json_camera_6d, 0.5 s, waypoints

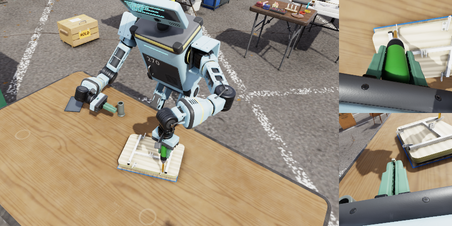R -310 -17 1463, 90 44 -5, -34 60 -73, 2. L -24 180 1181, -7 75 66, -82 -42 39, 33. Base. Camera 1094, 7 -75 -65
{"right": {"position": [-0.310, -0.017, 1.463], "rotation": [0.290, -0.668, -0.685, -0.338, 0.598, -0.727], "gripper": 0.002}, "left": {"position": [-0.024, 0.180, 1.181], "rotation": [-0.567, 0.512, -0.645, -0.821, -0.415, 0.392], "gripper": 0.033}, "base": [0.000, 0.000, 0.000]}

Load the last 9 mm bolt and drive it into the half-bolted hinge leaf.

{"right": {"position": [-0.310, -0.017, 1.464], "rotation": [0.289, -0.669, -0.684, -0.338, 0.597, -0.727], "gripper": 0.005}, "left": {"position": [-0.075, 0.108, 1.203], "rotation": [-0.568, 0.509, -0.646, -0.820, -0.414, 0.395], "gripper": 0.023}, "base": [0.000, 0.000, 0.000]}
